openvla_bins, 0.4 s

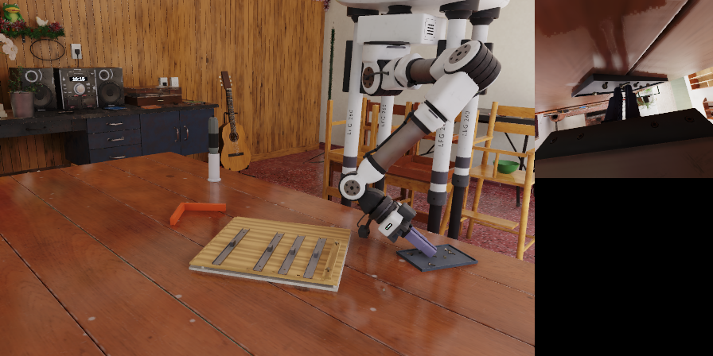R 370 164 1006, 74 65 -17, 41 -23 88, 7. Base. Camera 439, 2 -96 -27

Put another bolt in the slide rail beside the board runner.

128 121 126 128 128 127 9 128 128 128
